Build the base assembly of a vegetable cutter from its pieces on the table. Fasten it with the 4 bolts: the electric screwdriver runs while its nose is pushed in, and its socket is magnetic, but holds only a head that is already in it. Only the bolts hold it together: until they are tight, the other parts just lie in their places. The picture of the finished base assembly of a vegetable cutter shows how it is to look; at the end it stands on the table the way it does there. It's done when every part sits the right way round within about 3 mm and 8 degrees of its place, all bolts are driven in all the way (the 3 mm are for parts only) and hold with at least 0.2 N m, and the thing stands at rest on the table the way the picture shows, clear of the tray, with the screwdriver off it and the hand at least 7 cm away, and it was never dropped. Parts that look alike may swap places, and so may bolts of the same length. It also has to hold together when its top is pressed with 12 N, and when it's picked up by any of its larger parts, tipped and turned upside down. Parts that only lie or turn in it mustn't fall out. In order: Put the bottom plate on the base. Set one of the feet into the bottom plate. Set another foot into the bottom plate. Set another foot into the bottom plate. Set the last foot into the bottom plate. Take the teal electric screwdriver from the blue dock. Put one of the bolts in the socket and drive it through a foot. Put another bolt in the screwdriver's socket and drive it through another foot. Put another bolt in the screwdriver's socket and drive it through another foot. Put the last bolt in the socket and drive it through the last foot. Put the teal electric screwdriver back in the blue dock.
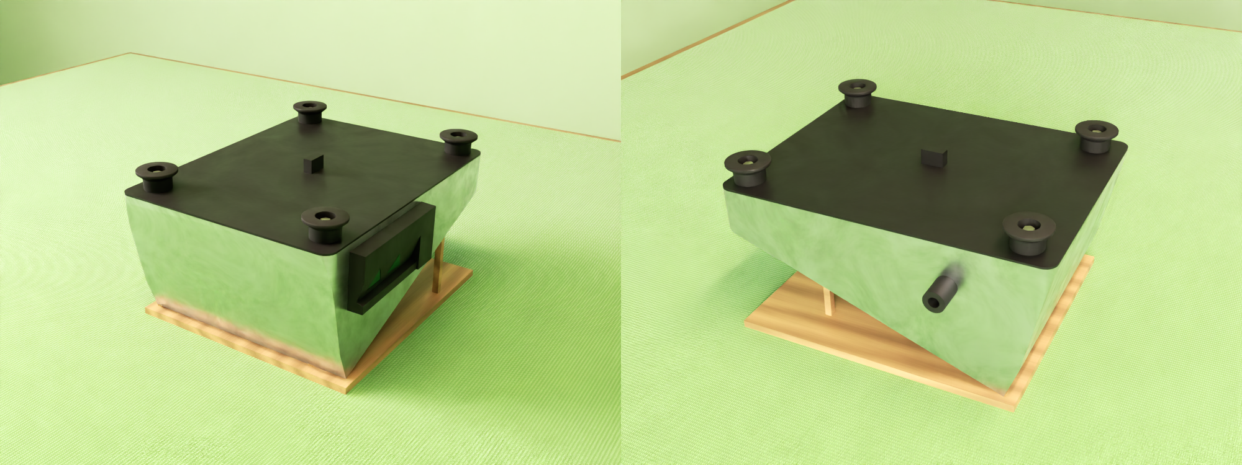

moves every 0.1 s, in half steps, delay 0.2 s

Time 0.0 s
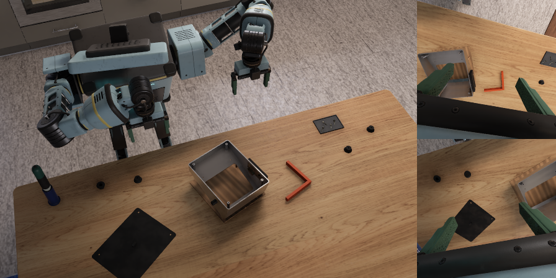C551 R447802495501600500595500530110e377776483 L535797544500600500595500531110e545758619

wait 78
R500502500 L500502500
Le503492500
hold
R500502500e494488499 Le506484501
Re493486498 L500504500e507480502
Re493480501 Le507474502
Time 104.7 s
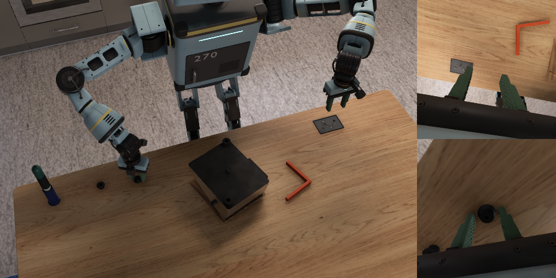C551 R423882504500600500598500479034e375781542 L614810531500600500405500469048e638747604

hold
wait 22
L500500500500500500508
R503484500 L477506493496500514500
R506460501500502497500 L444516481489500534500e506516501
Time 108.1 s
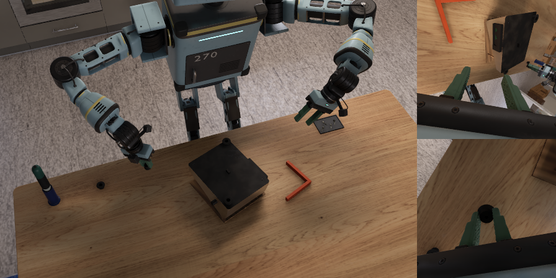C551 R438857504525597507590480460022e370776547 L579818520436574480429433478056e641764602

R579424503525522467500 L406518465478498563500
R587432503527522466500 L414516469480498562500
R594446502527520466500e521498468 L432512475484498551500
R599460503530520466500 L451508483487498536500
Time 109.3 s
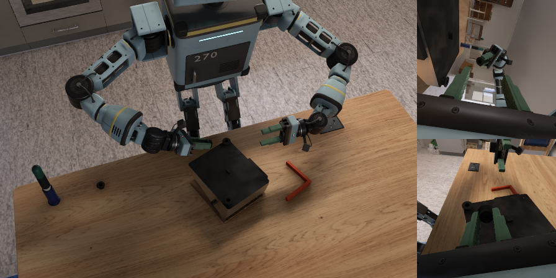C551 R499827505586543527541474412022e388783527 L545824508405500470500400500056e629804592

R599494503532506472500e573608498
R594496502530506474500e575604507
R572498501525504480500e565586515
R548496500516502488500e548560516
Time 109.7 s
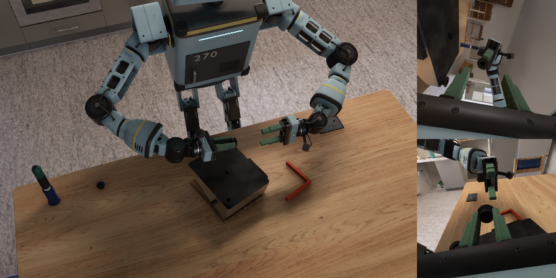C551 R522825505594517530532489406022e403802523 L545824508405500470500400500056e629804593

R528498500509502493500
R517502502506500495500
R508500501e511516507
hold
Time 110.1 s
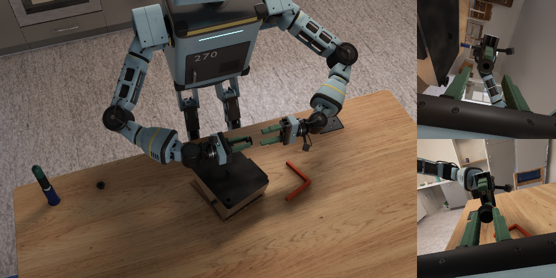C551 R534824505595502530530499405022e414816526 L545824508405500470500400500056e629804593

hold
hold
hold
hold
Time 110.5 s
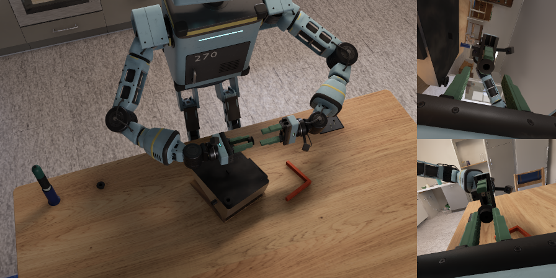C551 R535824505595501530530500405022e416818526 L545824508405500470500400500056e629804593

hold
L497500500
L484500492
L470500488
L466500486
L470500488
L475500491
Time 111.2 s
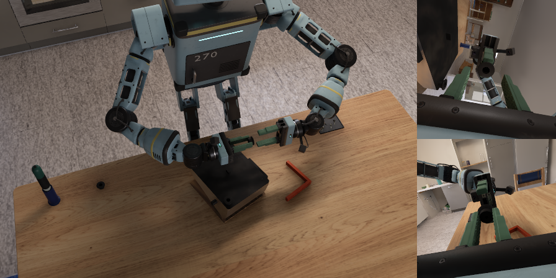C551 R535824505595501530530500405022e416818526 L541824507405500470500400500056e628805591

L479500493
L485500497
L490500497
L493500498
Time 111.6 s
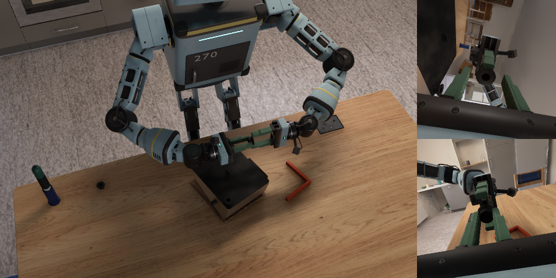C551 R535824505595501530530500405022e416818526 L535824505405500470500400500056e625806587

hold
hold
L503500500500500500460
L503500500500500500460
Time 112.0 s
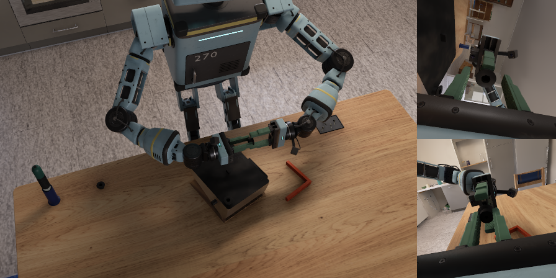C551 R535824505595501530530500405022e416818526 L534824505405500470500400500056e625806586

L500500500500500500460
L500500500500500500466
hold
hold
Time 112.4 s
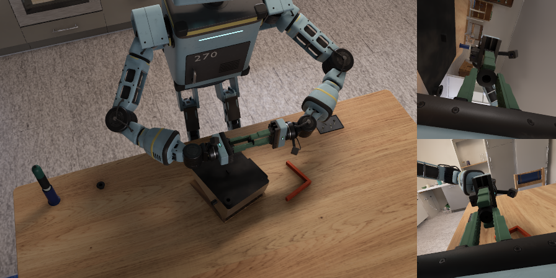C551 R535824505595501530530500405022e416818526 L534824505405500470500400500032e625806586

hold
hold
hold
hold
R500502500500500500526
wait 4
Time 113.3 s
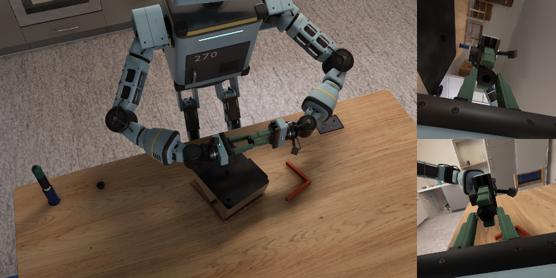C551 R535825505595501530530500405043e416818526 L534824505405500470500400500032e625806586

hold
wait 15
R486500496 L509504498502500493500
R464500487500500500508e479512519 L523510497506500482500
R444502483498502501500 L526516487511500463500
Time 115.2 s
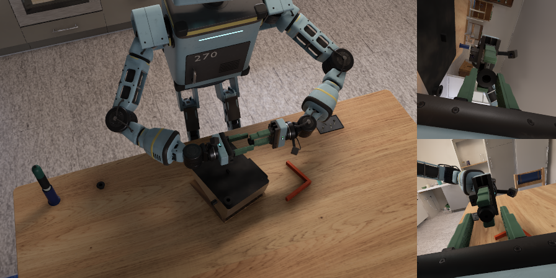C551 R535824505595501530530500405048e416818526 L534824505405500470500400500032e625806586

R434508484498500507500 L517524474518500445500e510396454
R422518485496500514500 L510528464522500434500e490384436
R410530490493500523500 L507530461524500430500
R401536494489500531500 L509528463524500430500
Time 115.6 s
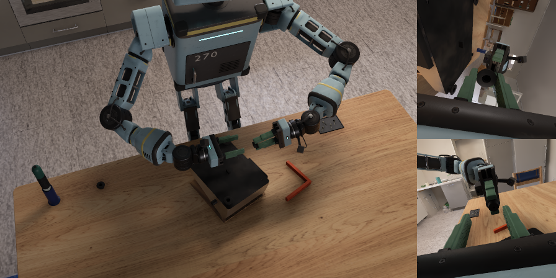C551 R524825502595503530530499405056e409818530 L539828502408527471474404492032e628792582

R398536497489500534500 L513526462524500430500
R398538500490498533500 L516528462524500430500
R398536497490498533500 L516524462521500430500
R398536494488500533500 L515520465521500433500
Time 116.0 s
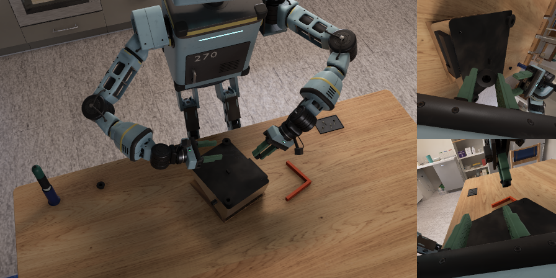C551 R503832501592526528529499404056e393808533 L541834493434573480431431478032e615765565

R397536495488500533500 L512516467519500437500e379486448
R395536496490500533500 L507512474516500449500e406518462
R397536492490500533500 L505510483513498464500
R397536492490498533500 L504508492510500477500e454520483
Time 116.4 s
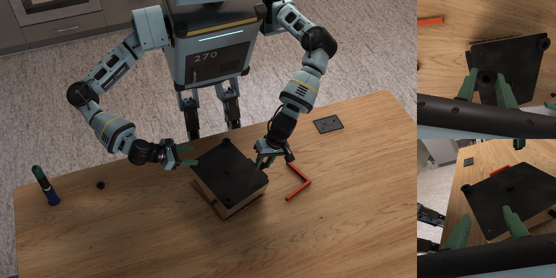C551 R481840500583550525530499405056e381797539 L545838485479597492407477471032e590753552

R395534494489498534500 L502506496506500485500
R394534495489500534500 L499502498502500493500
R395532494488500533500
R395536494490500533500
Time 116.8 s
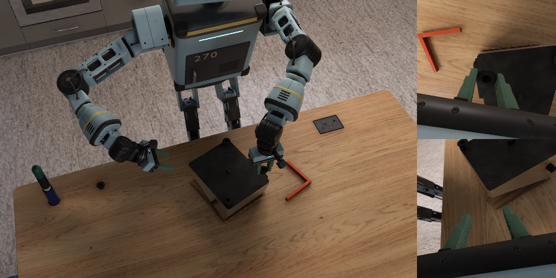C551 R457848499568570521530499405056e374789545 L546840482499600499405499470032e578758548

R394536495490500533500
R391534494489500534500
R391532494489500534500
R394532495490500533500
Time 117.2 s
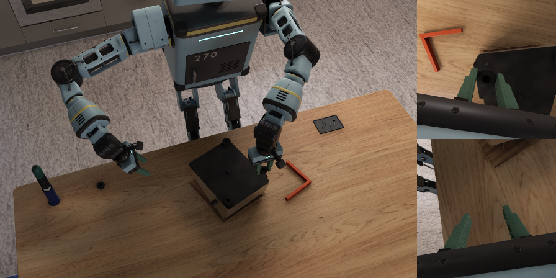C551 R431856498545588514530499405056e368780552 L546840482500600499405500470032e578757548

R395532494489500531500
R396532491488500533500
R396530491489500534500
R410524492491500527500
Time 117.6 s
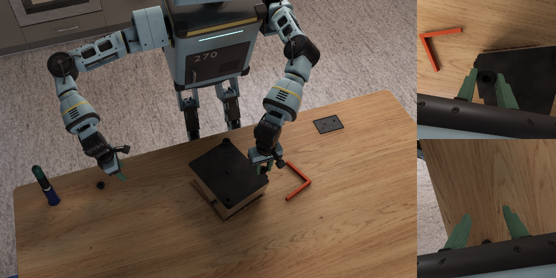C551 R410862497525596507530499405056e366777556 L546840482500600499405500470032e578758548

R432518495493500521500
R452512497494500515500
R469508499496500511500
R482504499498500507500
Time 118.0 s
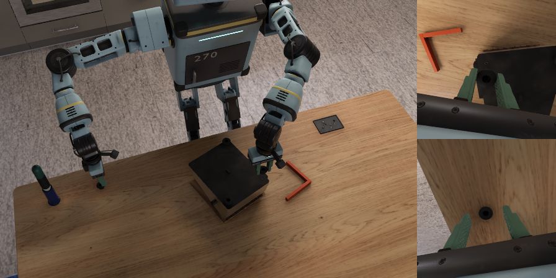C551 R391868496505600501531499405056e365775558 L546840482500600499405500470032e578758548

hold
hold
R500500500
hold
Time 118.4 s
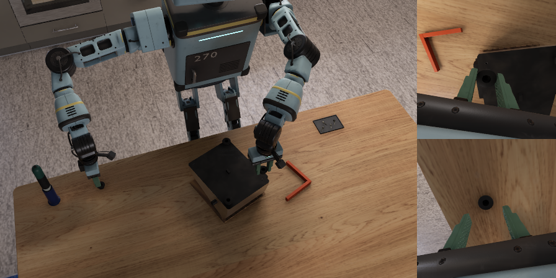C551 R386869495500600499531499405056e365775558 L546840482500600499405500470032e578758548

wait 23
L500510500
L502530499
L502546499e499538496
L500546500
L500536500e503534498
L500526500
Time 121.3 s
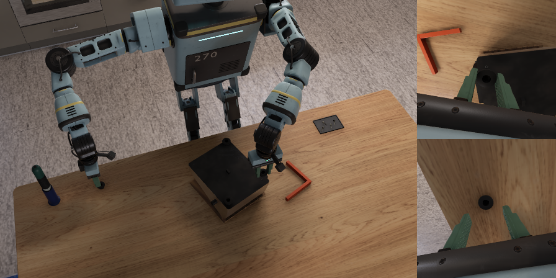C551 R386869495500600499531499405056e365775558 L546847482500600500405500470032e577764547

L500518500
L500512500
L498510501
L500504500
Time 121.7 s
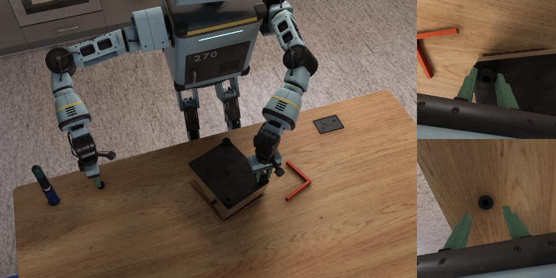C551 R386869495500600499531499405056e365775558 L546852482500600499405500470032e578767547

R500502500 L500504500500500500518
hold
hold
hold
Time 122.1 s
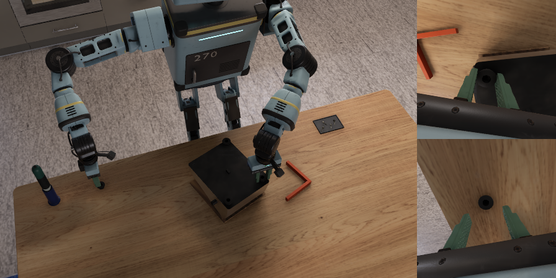C551 R386869496500600499531499405056e365775558 L546853482500600499405500470037e577768547

hold
hold
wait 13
R503512500 L501488502
R504532502 L502466503
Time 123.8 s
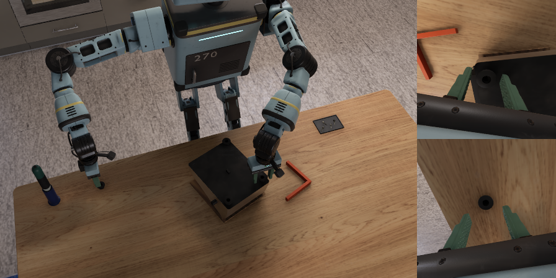C551 R386869495500600499531499405056e365775558 L546853482500600499405500470050e577768547

R505544503 L515456516500500500490
R504542502 L535466538
R503536500 L553484560
R501530502 L564494572
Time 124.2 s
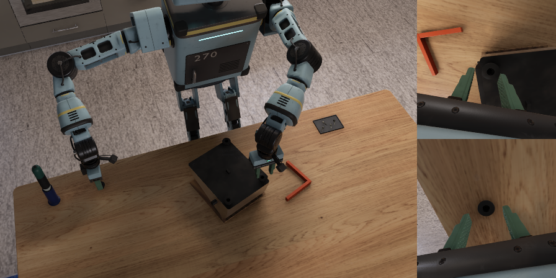C551 R387876496500600499531499405056e366778557 L548846485500600499405500470040e581763548

R501522502 L568498576e586472544
R498514501 L568500576e588486550
R500508500 L567500575
L568502576e584502558
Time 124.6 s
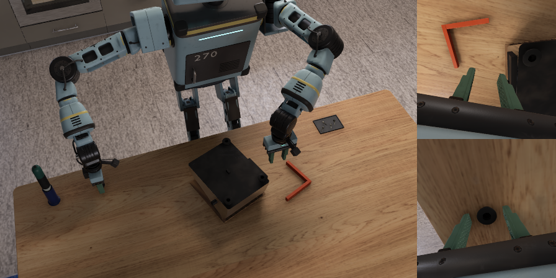C551 R387882496500600499531499405056e367782555 L562845500500600499405500470040e599754556

L567498575
R500500500 L568500576e580516572
L567496575502500499500
L568504576e567520582
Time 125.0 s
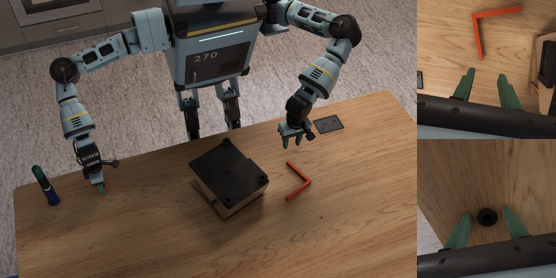C551 R387883496500600499531499405056e367782555 L577845517500600499405500470040e617753569

L567502575e562524588
L565504576
L565508576e551530597
L566514577
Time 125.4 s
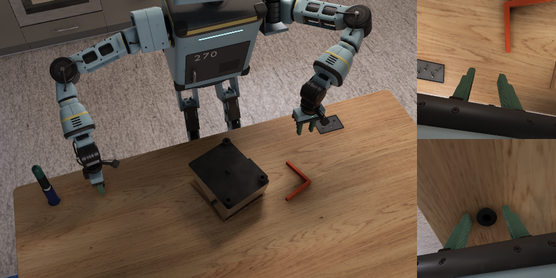C551 R387883496500600499531499405056e367782555 L592845533500600499405500470040e633757587

L568520576e536538604
L567524572
L566536573
L562540571
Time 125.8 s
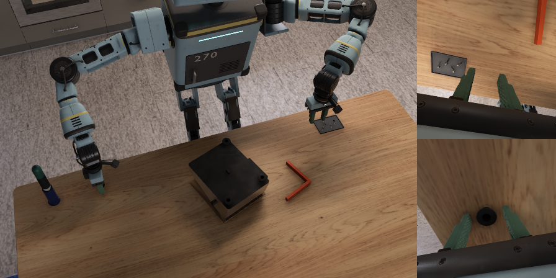C551 R387883496500600499531499405056e367782555 L609849552500600499405500470040e644766615

L559542568e504534589
L557538562
L548532551
L531522536
